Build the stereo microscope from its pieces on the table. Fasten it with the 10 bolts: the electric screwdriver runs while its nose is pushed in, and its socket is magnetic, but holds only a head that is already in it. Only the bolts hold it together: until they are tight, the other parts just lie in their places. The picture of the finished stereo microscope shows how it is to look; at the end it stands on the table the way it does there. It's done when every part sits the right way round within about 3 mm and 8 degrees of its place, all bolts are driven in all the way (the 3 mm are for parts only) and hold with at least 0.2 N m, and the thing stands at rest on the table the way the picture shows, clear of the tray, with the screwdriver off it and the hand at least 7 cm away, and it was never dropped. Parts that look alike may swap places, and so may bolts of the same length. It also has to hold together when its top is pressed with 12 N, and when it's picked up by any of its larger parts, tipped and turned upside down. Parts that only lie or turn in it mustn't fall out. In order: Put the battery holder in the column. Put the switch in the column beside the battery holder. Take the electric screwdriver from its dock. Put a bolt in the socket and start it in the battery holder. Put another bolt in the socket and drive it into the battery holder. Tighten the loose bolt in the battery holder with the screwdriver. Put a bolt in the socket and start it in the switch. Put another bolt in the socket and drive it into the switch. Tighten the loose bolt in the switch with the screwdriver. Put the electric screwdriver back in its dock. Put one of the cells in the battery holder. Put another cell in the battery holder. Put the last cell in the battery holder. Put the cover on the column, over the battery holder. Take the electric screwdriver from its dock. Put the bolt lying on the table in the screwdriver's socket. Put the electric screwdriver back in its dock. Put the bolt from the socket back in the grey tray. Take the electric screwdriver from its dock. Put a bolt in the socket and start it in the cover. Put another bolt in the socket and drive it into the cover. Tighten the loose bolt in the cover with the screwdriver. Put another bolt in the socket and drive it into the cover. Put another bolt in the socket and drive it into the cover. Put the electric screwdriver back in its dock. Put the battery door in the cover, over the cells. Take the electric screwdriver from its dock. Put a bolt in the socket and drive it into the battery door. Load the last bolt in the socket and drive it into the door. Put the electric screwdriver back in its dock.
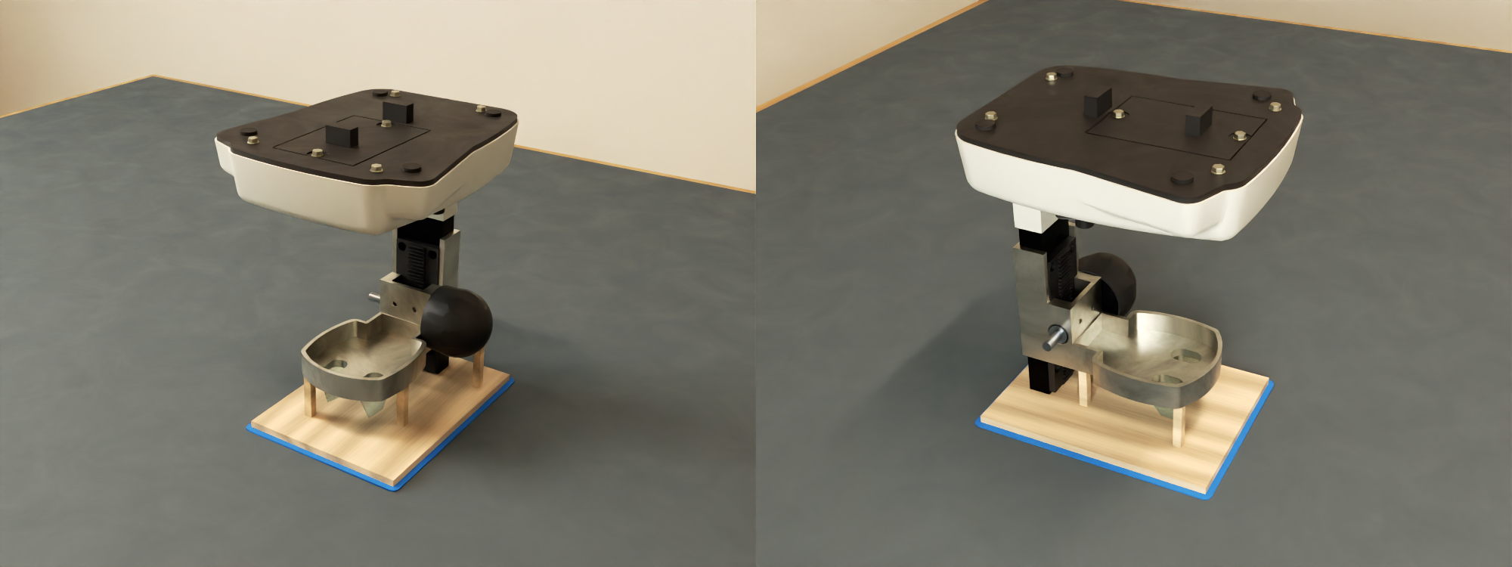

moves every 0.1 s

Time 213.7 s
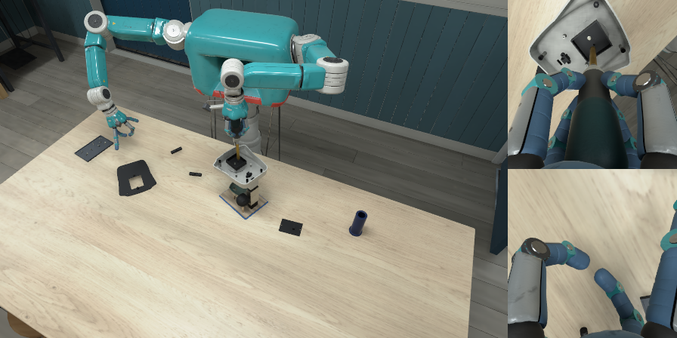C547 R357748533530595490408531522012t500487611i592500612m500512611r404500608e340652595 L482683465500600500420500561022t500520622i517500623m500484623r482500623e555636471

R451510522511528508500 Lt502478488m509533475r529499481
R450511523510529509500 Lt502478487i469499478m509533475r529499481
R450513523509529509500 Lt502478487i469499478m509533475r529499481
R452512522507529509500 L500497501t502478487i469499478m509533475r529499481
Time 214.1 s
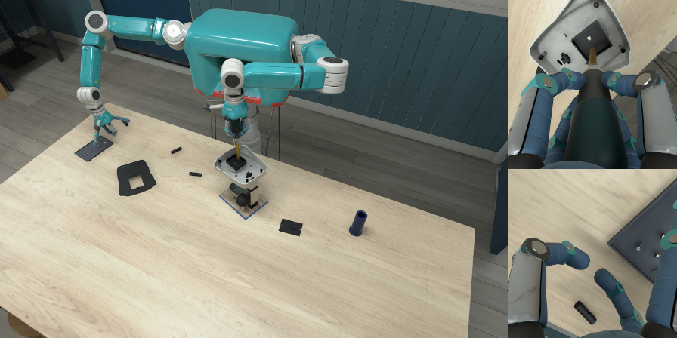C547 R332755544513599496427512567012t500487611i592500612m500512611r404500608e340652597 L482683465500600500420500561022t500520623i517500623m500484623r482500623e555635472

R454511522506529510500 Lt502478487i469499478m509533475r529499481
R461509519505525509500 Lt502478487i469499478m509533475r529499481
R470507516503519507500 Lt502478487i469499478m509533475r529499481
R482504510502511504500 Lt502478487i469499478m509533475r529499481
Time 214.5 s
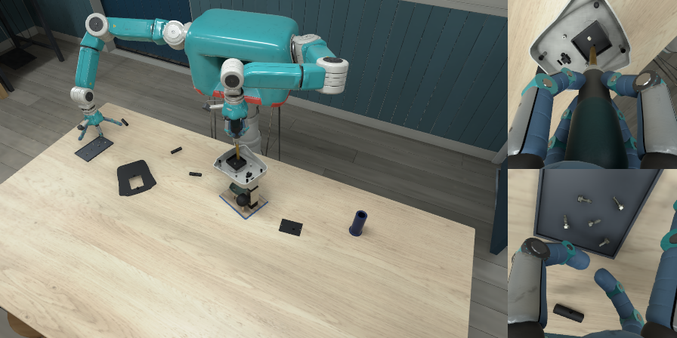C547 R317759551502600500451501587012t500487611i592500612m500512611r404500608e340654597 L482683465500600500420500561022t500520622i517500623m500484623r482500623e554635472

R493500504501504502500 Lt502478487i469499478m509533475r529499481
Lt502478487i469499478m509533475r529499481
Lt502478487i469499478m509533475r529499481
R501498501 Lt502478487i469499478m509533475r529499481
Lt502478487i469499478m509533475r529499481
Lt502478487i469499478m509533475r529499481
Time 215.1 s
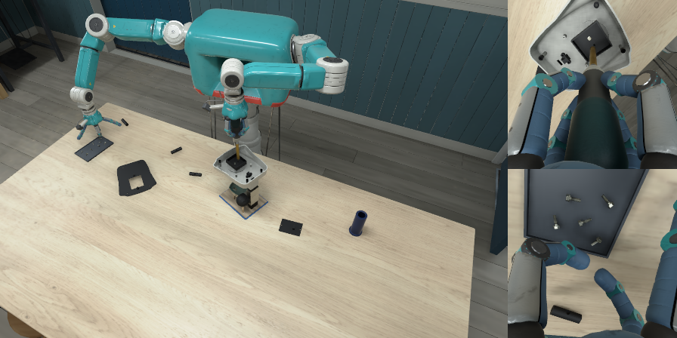C547 R316759552500600501454499589012t500487611i592500612m500512611r404500608e340655597 L482683465500600500420500561022t500520622i517500623m500484623r482500623e554635472

Lt502478487i469499478m509533475r529499481
Lt502478487i469499478m509533475r529499481
Lt502478487i469499478m509533475r529499481
Lt502478487i469499478m509533475r529499481
Lt502478487i469499478m509533475r529499481
Lt502478487i469499478m509533475r529499481
Lt502478487i469499478m509533475r529499481
Lt502478487i469499478m509533475r529499481
Lt502478487i469499478m509533475r529499481
Lt502478487i469499478m509533475r529499481
Lt502478487i469499478m509533475r529499481
Lt502478487i469499478m509533475r529499481
Lt502478487i469499478m509533475r529499481
Lt502478487i469499478m509533475r529499481
Lt502478487i469499478m509533475r529499481
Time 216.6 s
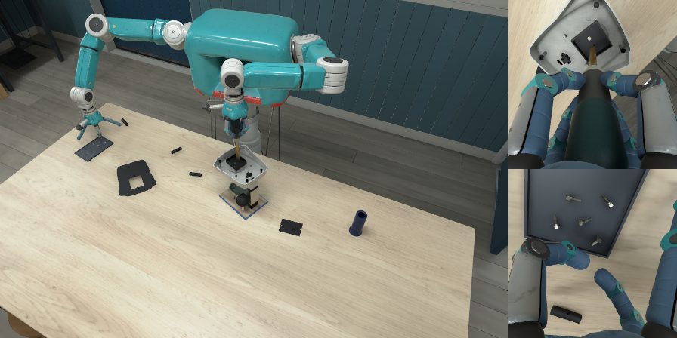C547 R316759552500600501454499589012t500487611i592500612m500512611r404500608e340655597 L482683465500600500420500561022t500520622i517500623m500484623r482500623e554635472

Lt502478487i469499478m509533475r529499481
Lt502478487i469499478m509533475r529499481
Lt502478487i469499478m509533475r529499481
L500498501t502478487i469499478m509533475r529499481
L500500501t502478487m509533475r529499481
L499501502t502478487m509533475r529499481
L499501502501500500500t502478487m509533475r529499481
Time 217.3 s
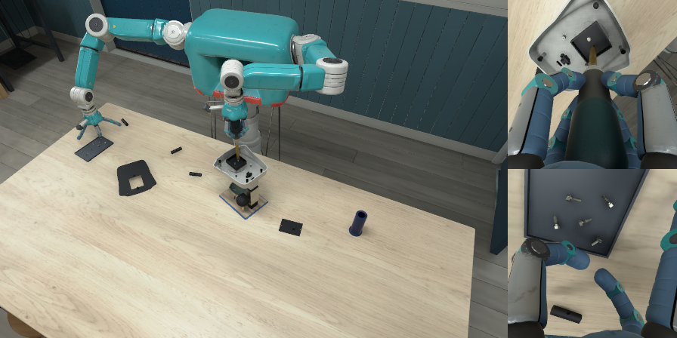C547 R316759552500600501454499589012t500487611i592500612m500512611r404500608e340655597 L482684465500600500420500561022t500520622i517500623m500484623r482500623e554636471

L499500501t502478487m509533475r529499481
L500500501t502478487m509533475
L500500501t502478487m509533475
L500500501t502478487m509533475
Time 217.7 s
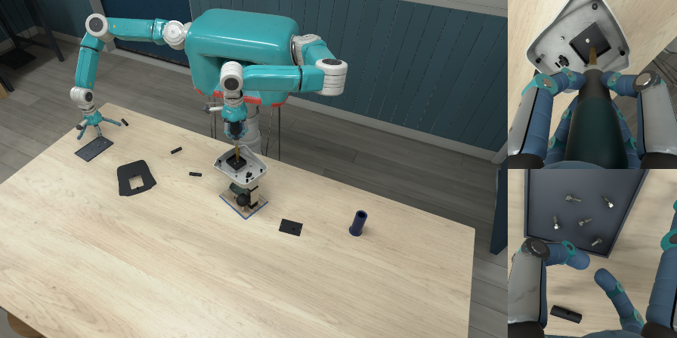C547 R316759552500600501454499589012t500487611i592500612m500512611r404500608e340655597 L482685465500600501420500561022t500520622i517500623m500484623r482500623e554637471

L500500501t502478487m509533475
L500500501t502478487m509533475
L500500501t502478487m509533475
L501500501t502478487m509533475
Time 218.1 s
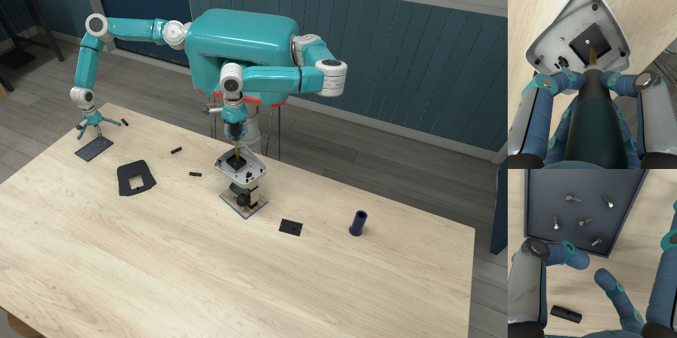C547 R316759552500600501454499589012t500487611i592500612m500512611r404500608e340655597 L481686465500600501420500561022t500520622i517500623m500484623r482500623e554637471

L501500502t502478487m509533475
L500498501t502478487m509533475
Lt502478487i469499479m509533476
Lt502478487m509533476
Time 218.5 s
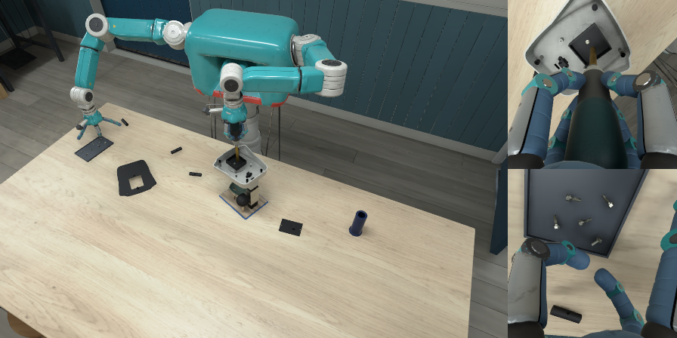C547 R316759552500600501454499589012t500487611i592500612m500512611r404500608e340655597 L481686465500600501420500561022t500520622i517500623m500484623r482500623e554637471

Lt502478487m509533475
L501498501t502478487m509533475
Lt502478487m509533475
Lt502478487m509533475
Lt502478487m509533475
Lt502478487m509533475
Lt502478487m509533475
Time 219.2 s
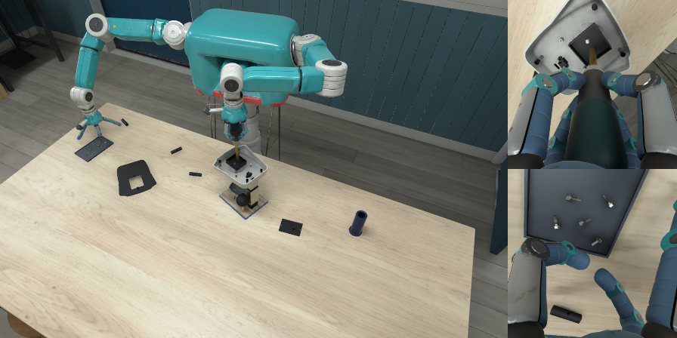C547 R316759552500600501454499589012t500487611i592500612m500512611r404500608e340655597 L482686465500600501420500561022t500520622i517500623m500484623r482500623e554637471

L501497501t502478487m509533475
L501496501t502478487m509533475
Lt502478487m509533475
L500495502t502478487m509533475
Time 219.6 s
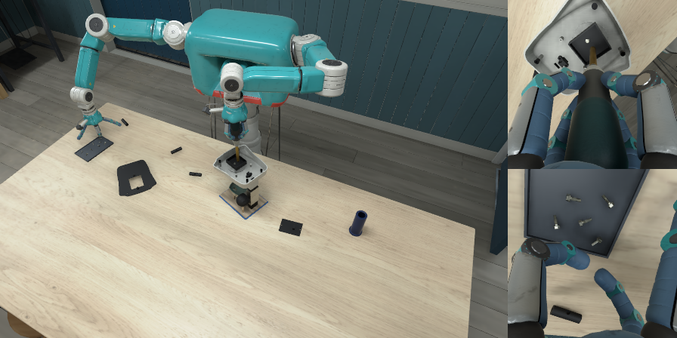C547 R316759552500600501454499589012t500487611i592500612m500512611r404500608e340655597 L482686465500600501420500561022t500520622i517500623m500484623r482500623e554637471

Lt502478487m509533475
Lt502478487m509533476
Lt502478487m509533475
Lt502478487m509533475
Lt502478487m509533476
Lt502478487m509533476
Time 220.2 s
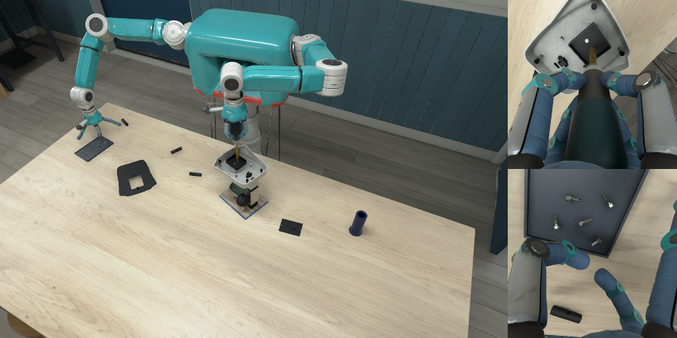C547 R316759552500600501454499589012t500487611i592500612m500512611r404500608e340655597 L482686466500600500420500561022t500520622i517500623m500484623r482500623e554637471

L500499501t502478487m509533476
Lt502478487m509533476
L500500501t502478487m509533475
Lt502477487m509533475
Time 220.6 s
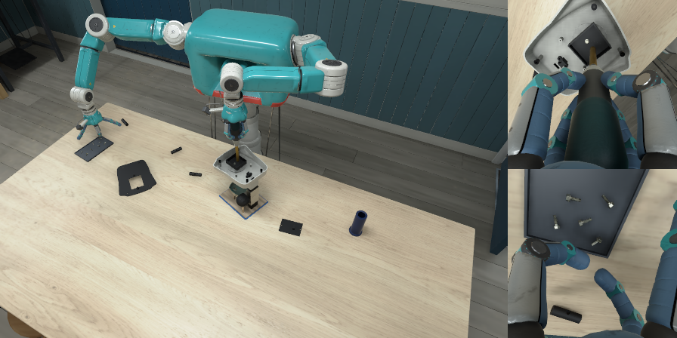C547 R316759552500600501454499589012t500487611i592500612m500512611r404500608e340655597 L482686466500600501420500561022t500520622i517500623m500484623r482500623e554637471

L500499501t502478487m509533476
L500498501t502478487m509533476
Lt502478487m509532476
Lt502478487m509533476
Lt502478487m509533476
Lt502478487m509533476
Lt502477487m509533476
Lt502477487m509533476
Lt502478487m509533476
Lt502478487m509533476
L501497501t502478487m509533476
L501496500t502477487m509533476
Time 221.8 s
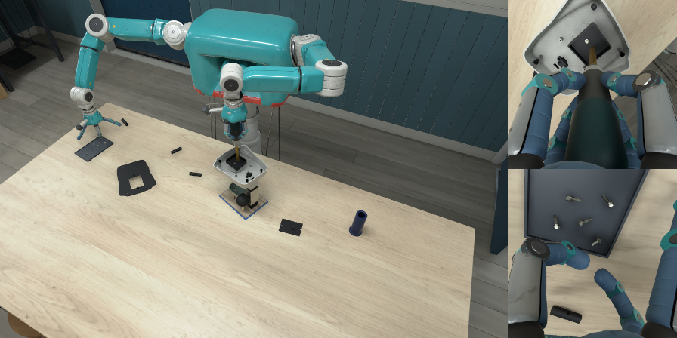C547 R316759552500600501454499589012t500487611i592500612m500512611r404500608e340655597 L482686466500600501420500561022t500520622i517500623m500484623r482500623e554637471

L500496500t502477487m509533476
L500495501t502477487m509533475
Lt502477487m509533475
Lt502477487m509533476
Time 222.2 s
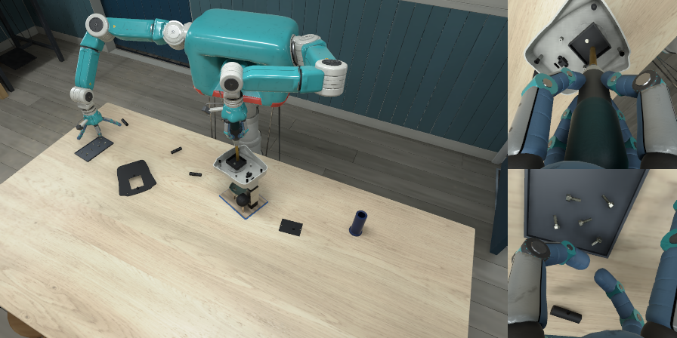C547 R316759552500600501454499589012t500487611i592500612m500512611r404500608e340655597 L482686466500600501420500561022t500520623i517500623m500484623r482500623e554637471

Lt502477487m509533476
Lt502477487m509533476
Lt502477487m509533476
L500498500t502477487m509533476
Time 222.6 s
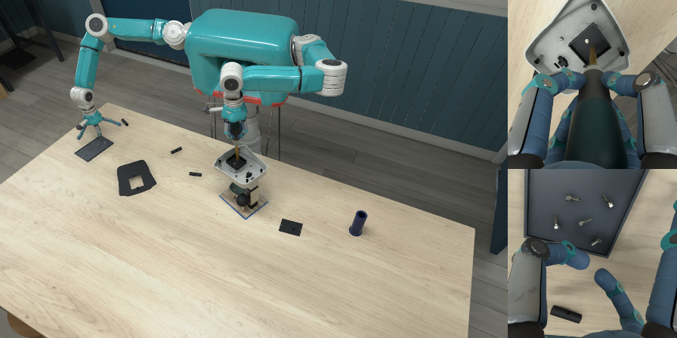C547 R316759552500600501454499589012t500487611i592500612m500512611r404500608e340655597 L482686465500600501420500561022t500520623i517500623m500484623r482500623e554637471

L500499500t502477487m509533476
L500500501t502477487m509533476
L501500501t502477487m509533476
L501500501t502477487m509533476
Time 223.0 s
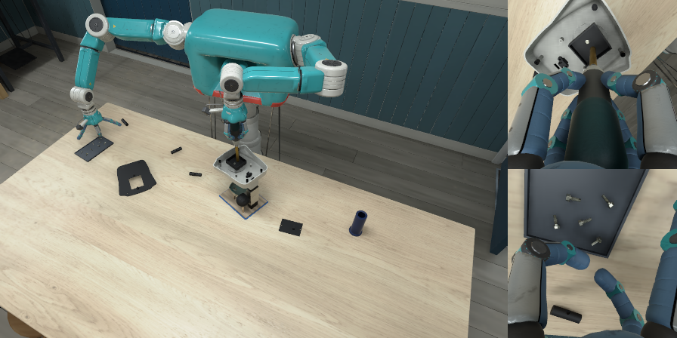C547 R315759552500600501454499589012t500487611i592500612m500512611r404500608e340655597 L482687465500600501420500561022t500520622i517500623m500484623r482500623e554637471

L500498501t502477487m509533476
Lt502477487m509533476
Lt502477487m509533476
Lt502477487m509533476
Lt502477487m509533476
Lt502477487m509533476
Lt502477487m509533476
Lt502477487m509533476
Lt502477487m509533476
L501497501t502477487m509533476
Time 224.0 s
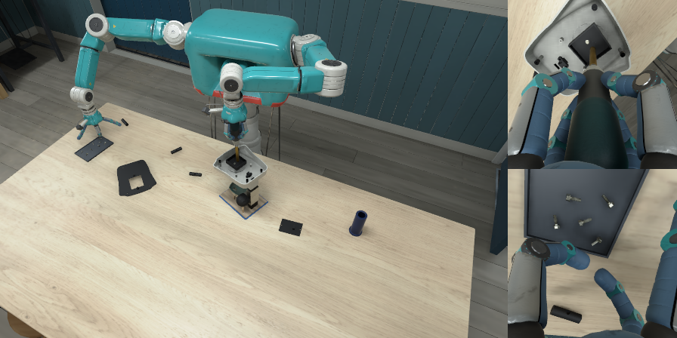C547 R316759552500600501454499589012t500487611i592500612m500512611r404500608e340655597 L481686465500600501420500561022t500520623i517500623m500484623r482500623e554637471

Lt502477487m509533476
L501496500t502477487m509533476
L501495500t502477487m509533476
L500495501t502477487m509533476
Lt502477487m509533476
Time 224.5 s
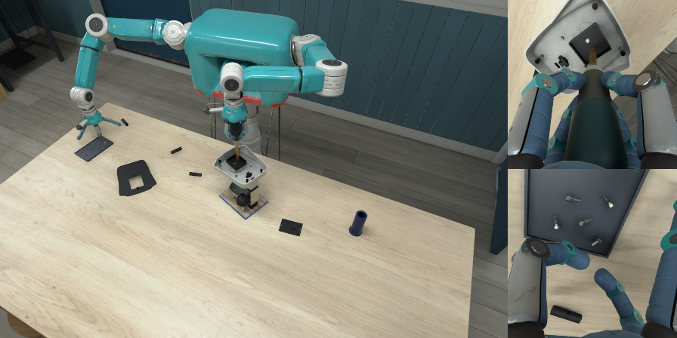C547 R316759552500600501454499589012t500487611i592500612m500512611r404500608e340655597 L482686465500600501420500561022t500520623i517500623m500484623r482500623e554637471

Lt502477487m509533476
Lt502477487m509533476
Lt502477487m509533476
Lt502477487m509533476
Lt502477487m509533476
L501498502t502477487m509533476
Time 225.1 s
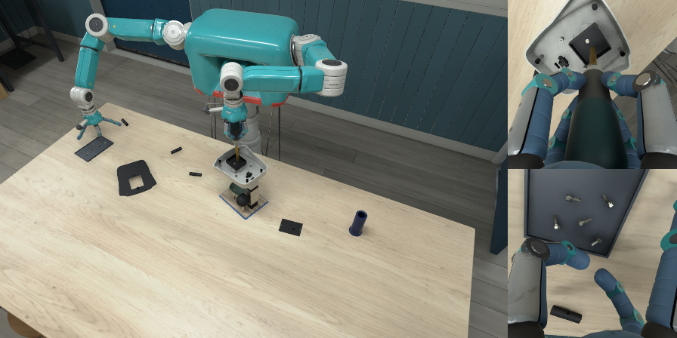C547 R316759552500600501454499589012t500487611i592500612m500512611r404500608e340655597 L482686465500600501420500561022t500520623i517500623m500484623r482500623e554637471

L501499502t502477487m509532476r529500480
L501500501t502477487m509532476
L501500500t502477487m509532476
L501500500t502477487m509533476
L500498501t502477487m509532476
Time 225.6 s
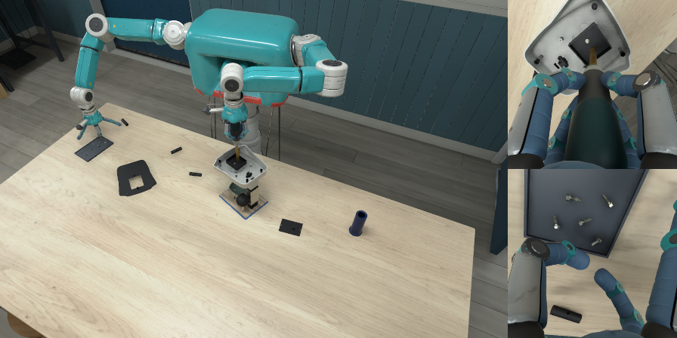C547 R316759552500600501454499589012t500487611i592500612m500512611r404500608e340655597 L482687465500600501420500561022t500520622i517500623m500484623r482500623e554638471

Lt502477487m509532476
Lt502477487m509532476
Lt502477487m509532476
Lt502477487m509532476
Lt502477487m509532476
Lt502477487m509532476
Lt502477487m509532476
Lt502477487m509532476
Lt502477487m509532476
L501496500t502477487m509532476
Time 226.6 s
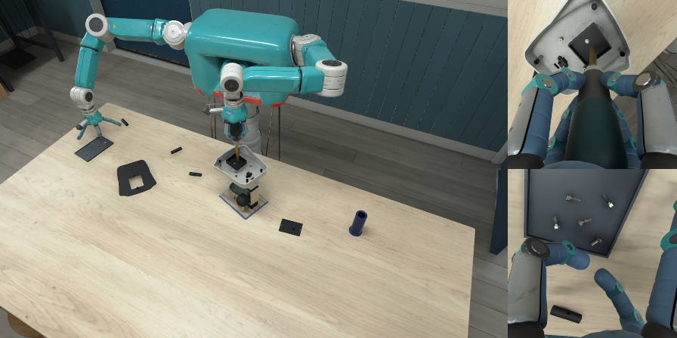C547 R316759552500600501454499589012t500487611i592500612m500512611r404500608e340655597 L482686465500600501420500561022t500520622i517500623m500484623r482500623e554638471

Lt502477487m509532476
L500496501t502477487m509532476
Lt502477487m509532476
Lt502477487m509532476
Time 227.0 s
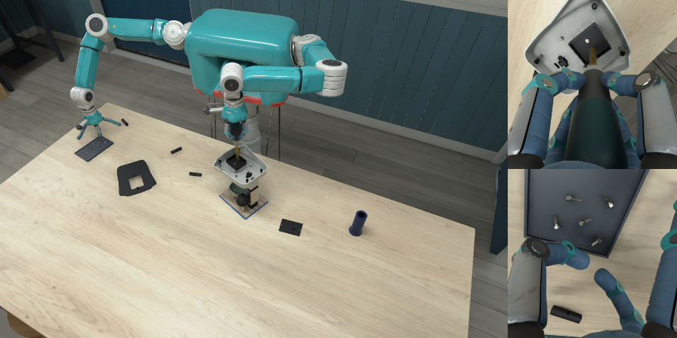C547 R316759552500600501454499589012t500487611i592500612m500512611r404500608e340655597 L482686465500600501420500561022t500520623i517500623m500484623r482500623e554637471

Lt502477487m509532476
L500497501t502477487m509532476
Lt502477487m509532476
Lt502477487m509532476
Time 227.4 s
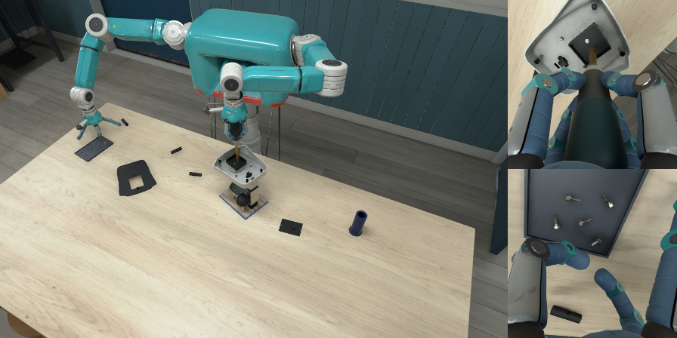C547 R316759552500600501454499589012t500487611i592500612m500512611r404500608e340655597 L482686465500600501420500561022t500520623i517500623m500484623r482500623e554637471

L501498501t502477487m509532476
L501499501t502477487m509532476
L500500501t502477487m509532476
L500500501t502477487m509532476
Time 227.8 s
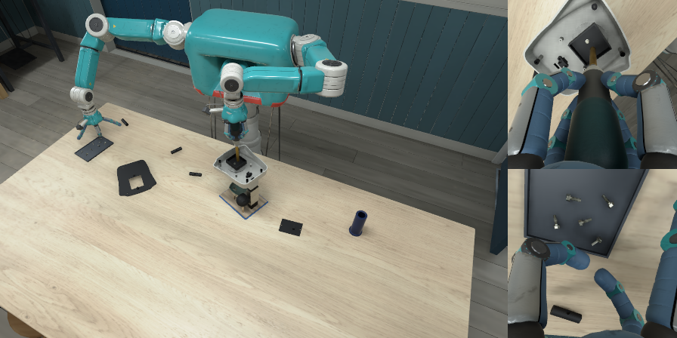C547 R316759552500600501454499589012t500487611i592500612m500512611r404500608e340655597 L482687465500600501420500561022t500520622i517500623m500484623r482500623e554638471

L500498501t502477487m509532476
L501497501t502477487m509532476
Lt502477487m509532476
Lt502477487m509532476
Lt502477487m509532476
Lt502477487m509532476
Lt502477487m509532476
L500498501t502477487m509532476
L500499501t502477487m509532476
L500500501t502477487m509532476
L500498501t502477487m509532476
Lt502477487m509532476
Lt502477487m509532476
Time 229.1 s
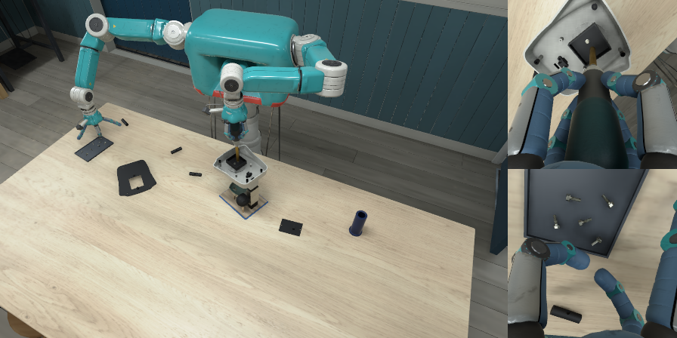C547 R316759552500600501454499589012t500487611i592500612m500512611r404500608e340655597 L482687465500600500420500561022t500520622i517500623m500484623r482500623e554638471

Lt502477487m509532476
Lt502477487m509532476
Lt502477487m509532476
Lt502477487m509532476
Lt502477487m509532476
L501498501t502477487m509532476
Lt502477487m509532476
L501500501t502477486m509532476
L500502501t502477486m509532476
L500503501t502477487m509532476
Lt502477487m509532476
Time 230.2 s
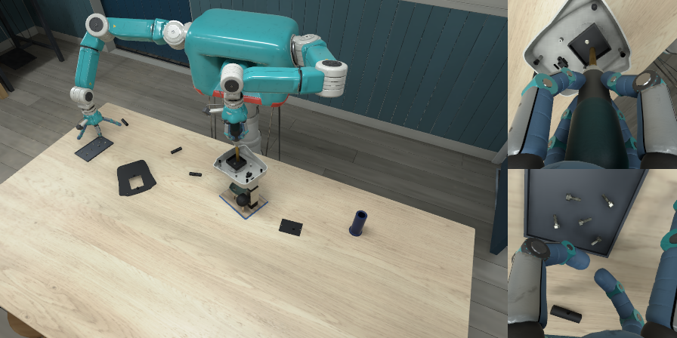C547 R316759552500600501454499589012t500487611i592500612m500512611r404500608e340655597 L482687466500600500420500561022t500520622i517500623m500484623r482500623e554638471

L501503501t502477487m509532476
L501503501t502477487m509532476
Lt502477487i470500480m509532476
L500503501t502477487m509532476
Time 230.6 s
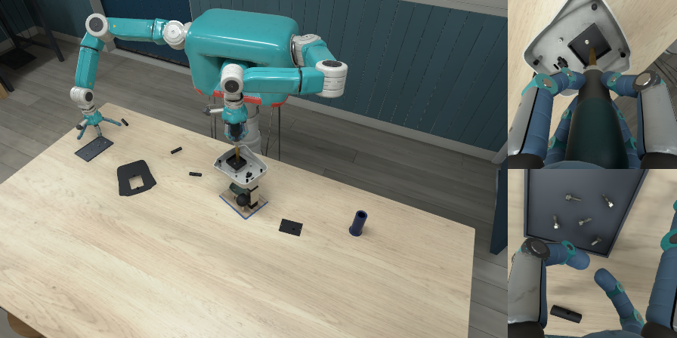C547 R316759552500600501454499589012t500487611i592500612m500512611r404500608e340655597 L482687466500600500420500560022t500520622i517500623m500484623r482500623e554638471

Lt502477487m509532476
L501504501t502477487i469500479m509532476
Lt502477487m509532476
Lt502477487i470500480m509532476r529500481
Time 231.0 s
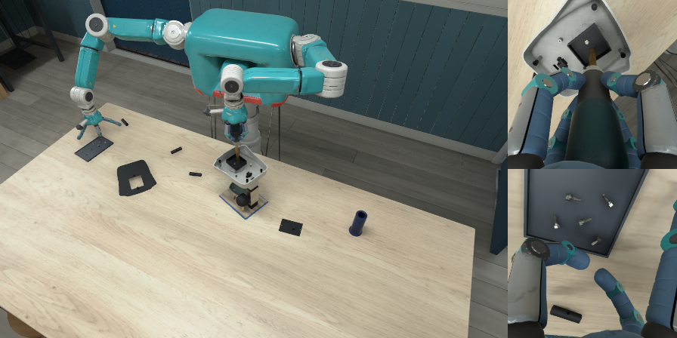C547 R316759552500600501454499589012t500487611i592500612m500512611r404500608e340655597 L482688466500600500420500560022t500520622i517500623m500484623r482500623e554638471

Lt502477487m509532476
L501504500t502477487m509532476
Lt502477487i469500479m509532476
Lt502477487m509532476
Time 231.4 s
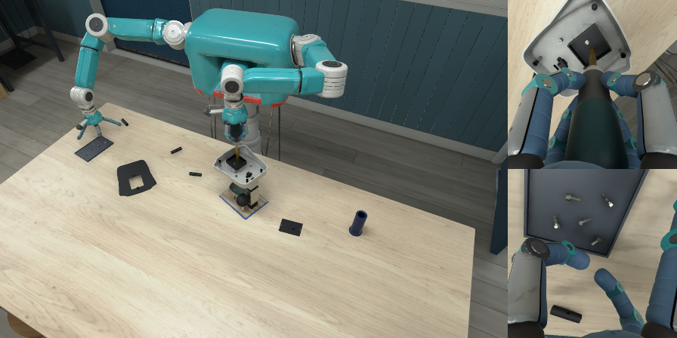C547 R316759552500600501454499589012t500487611i592500612m500512611r404500608e340655597 L482688466500600500420500560022t500520622i517500623m500484623r482500623e554638471

Lt502477487m509532477
Lt502477487i470500480m509532477
L500504501t502477487m509532477
Lt502477487m509532477
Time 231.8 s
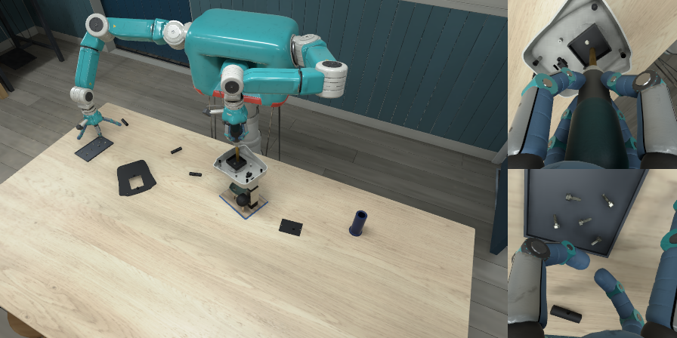C547 R316759552500600501454499589012t500487611i592500612m500512611r404500608e340655597 L482688466500600500420500560022t500520622i517500623m500484623r482500623e554639471

Lt502477487i469500479m509532476
R500499500 Lt502477487m509532476
Lt502477487m509532477
L501504501t502477487i470500480m509532477
